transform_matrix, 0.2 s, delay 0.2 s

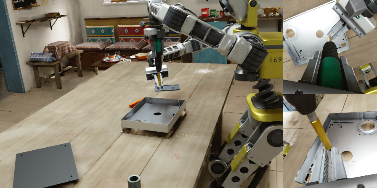R 423 -75 151, -23 85 -47, 97 22 -9, 8. L 422 -61 319, 0 0 -100, -72 -69 0, 31. Base. Camera 238 1359 647, 18 -92 -34, -98 -16 -7
right matrix: -0.029 0.973 -0.231 0.423 0.481 0.216 0.850 -0.075 0.876 -0.087 -0.474 0.151; gripper: 0.008
left matrix: 0.690 -0.724 -0.002 0.422 -0.724 -0.690 -0.002 -0.061 0.000 0.003 -1.000 0.319; gripper: 0.031
base: 0.000 0.000 0.000

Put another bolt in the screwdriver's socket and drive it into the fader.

right matrix: -0.095 0.967 -0.236 0.429 0.532 0.250 0.809 -0.110 0.842 -0.049 -0.538 0.145; gripper: 0.009
left matrix: 0.690 -0.724 -0.001 0.416 -0.724 -0.690 -0.002 -0.029 0.001 0.002 -1.000 0.322; gripper: 0.000
base: 0.000 0.000 -0.001
